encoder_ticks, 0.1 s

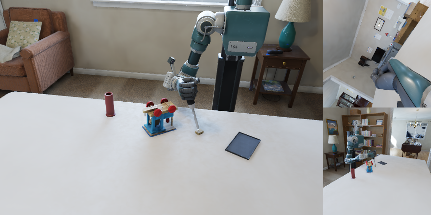R joints -7 13 17 120 95 -40 33, 492 -165 235, 34 91 25, 93 -36 4, 0, tips 35 65 102, 21 41 65, 5 40 66, -10 35 65, -22 30 63. Torso joints 635. Base. Camera 1397 -190 662, -85 -13 -51, -15 99 1
1968,2198,2243,3413,3128,1593,2418,0,35,65,102,21,41,65,5,40,66,-10,35,65,-22,30,63,635,0,0,2048

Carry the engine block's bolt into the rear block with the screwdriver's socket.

1965,2196,2248,3411,3137,1590,2409,0,33,67,101,21,46,55,5,45,55,-11,42,45,-23,41,47,635,0,0,2048
